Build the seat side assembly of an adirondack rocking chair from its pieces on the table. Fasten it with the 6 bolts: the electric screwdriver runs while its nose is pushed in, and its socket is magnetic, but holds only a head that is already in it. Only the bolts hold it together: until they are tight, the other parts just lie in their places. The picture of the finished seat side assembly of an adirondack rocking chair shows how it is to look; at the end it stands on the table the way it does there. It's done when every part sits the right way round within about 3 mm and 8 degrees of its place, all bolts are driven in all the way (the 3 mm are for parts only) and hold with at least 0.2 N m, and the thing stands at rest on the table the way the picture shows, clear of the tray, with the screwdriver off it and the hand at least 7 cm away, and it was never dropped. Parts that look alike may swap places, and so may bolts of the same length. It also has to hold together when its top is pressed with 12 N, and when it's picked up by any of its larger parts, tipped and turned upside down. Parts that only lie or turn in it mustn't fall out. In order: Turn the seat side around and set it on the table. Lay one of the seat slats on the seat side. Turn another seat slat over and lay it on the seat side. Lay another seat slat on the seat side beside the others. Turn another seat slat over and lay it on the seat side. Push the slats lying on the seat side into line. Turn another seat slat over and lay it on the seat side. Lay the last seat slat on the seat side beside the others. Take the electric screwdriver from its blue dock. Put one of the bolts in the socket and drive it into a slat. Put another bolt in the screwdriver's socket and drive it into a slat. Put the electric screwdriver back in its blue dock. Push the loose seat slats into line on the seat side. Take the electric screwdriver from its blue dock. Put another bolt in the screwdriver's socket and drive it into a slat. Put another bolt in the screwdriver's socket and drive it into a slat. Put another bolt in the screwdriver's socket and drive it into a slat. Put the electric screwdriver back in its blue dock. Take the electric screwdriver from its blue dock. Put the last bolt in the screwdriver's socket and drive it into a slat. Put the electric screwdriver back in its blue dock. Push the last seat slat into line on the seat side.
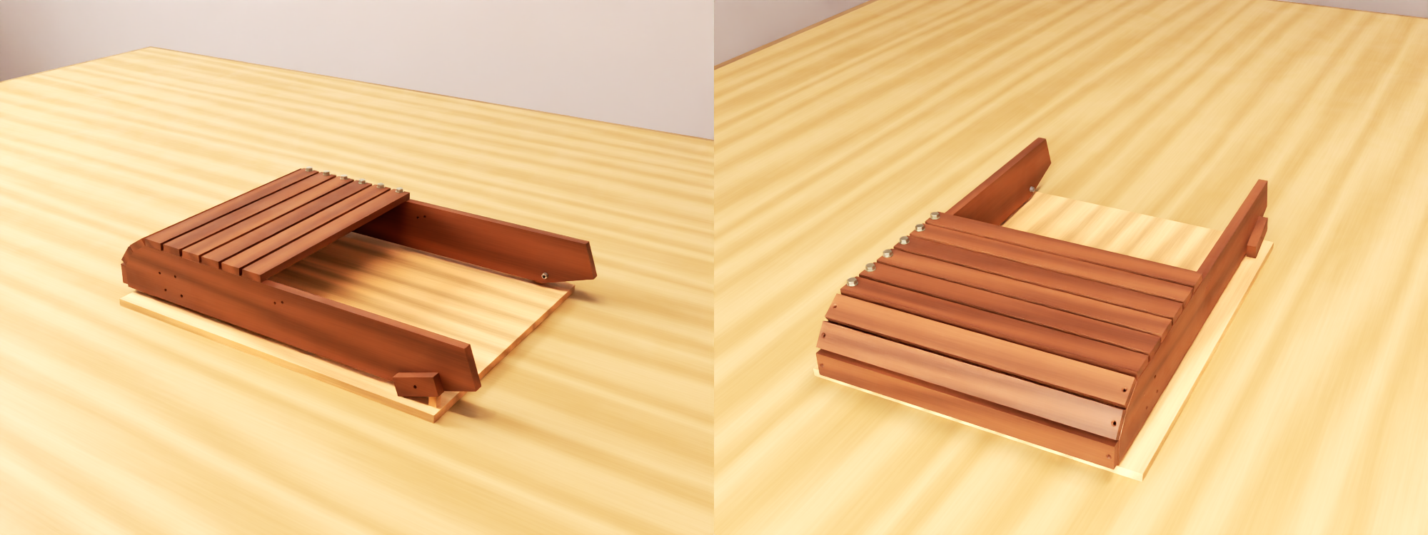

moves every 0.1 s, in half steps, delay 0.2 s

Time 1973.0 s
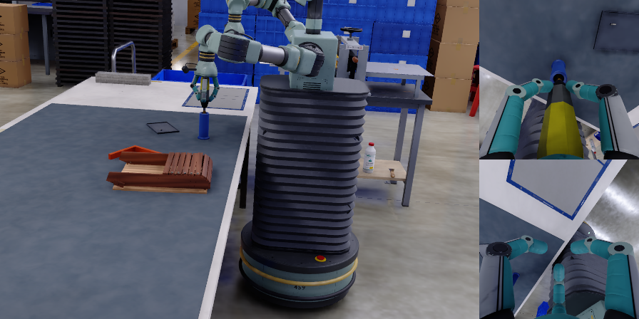C520 R496599892499600500600501492040t500472632i524514633m476514632e546540943 L470628770496600499413497549027t500521644i516491644m478487645e498568705

L502520499t499482491i472508483
L503512497t499482491
Lt499482491m537521471
Lt499482491
Lt499482491
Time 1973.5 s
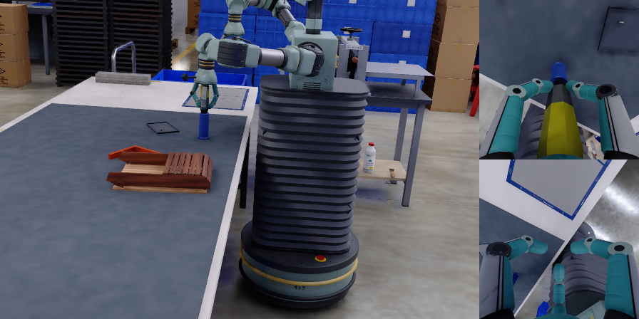C520 R496599892499600500600501492040t500472632i524514633m476514632e546540943 L470634770496600499413497549027t500521644i516491644m478487645e497571705

Lt499482491m536521472
Lt499482491
Lt499482491m536521471
Lt499482491
Lt499482491
Lt499482491m536521472
L503498500t499484492i476511485m533519475
Lt500492497i488504495m517510492
Lt500501500i500499500m500500501
Lt500502500i501499500m498499500
Lt500503500i502498500m498499500
Lt500503500i502498500m497499499
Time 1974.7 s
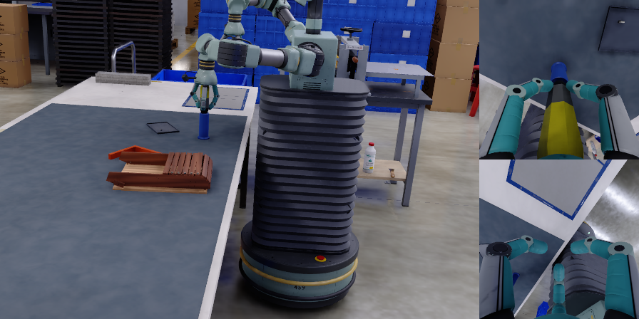C520 R496599892499600500600501492040t500472632i524514633m476514632e546540943 L470634770495600499413497549030t500522644i518491644m477486646e497571705

Lt500510501i510493501m492496500
Lt500510502i512492502
Lt500509502
Lt500505501
hold
